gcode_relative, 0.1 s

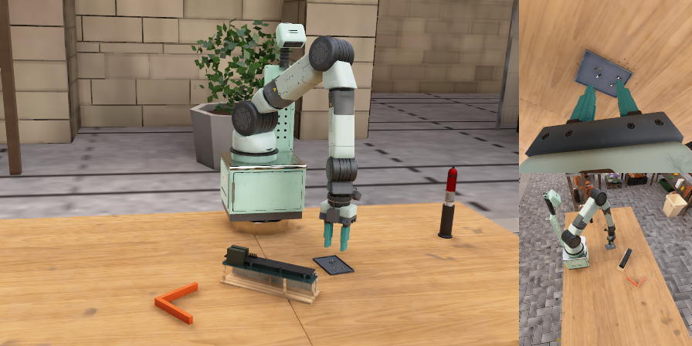R 364 145 70, 2 -2 -100, 69 72 1, 39. Camera 1820 -398 693, -94 20 -26, 20 98 3

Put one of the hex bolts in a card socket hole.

G91 G1 X1.8 Y0.8 Z-0.8 A-2.1 B-2.5 C3.1 S9.7
